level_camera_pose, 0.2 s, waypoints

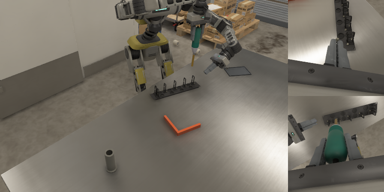R 260 496 1100, 0 100 0, -91 0 -41, 36. L 358 728 1145, -75 56 -35, -22 29 93, 2. Base. Camera 1590, 0 62 78, 100 0 0
R565624525500600500409500459036 L590682536425556465478529593002 B500500500

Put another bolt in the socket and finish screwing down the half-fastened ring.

R565624525500600500409500459026 L579679530417541461465517592000
